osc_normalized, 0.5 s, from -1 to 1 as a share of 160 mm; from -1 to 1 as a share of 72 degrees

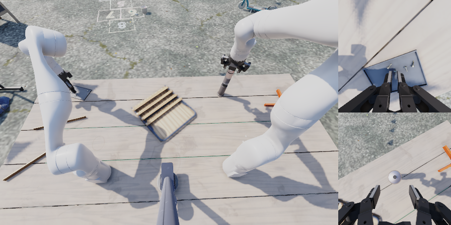R 512 -362 253, 36 -21 -91, -51 -86 0, 63. L 580 605 45, -8 -11 -99, 67 73 -13, 10. Camera -92 -3 811, 52 -2 -85, -4 -100 0

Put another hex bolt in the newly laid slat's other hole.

[0.000, 0.000, 0.000, 0.000, 0.000, 0.000, -0.47, 0.020, -0.046, -0.079, 0.076, -0.049, 0.060, 0.76]
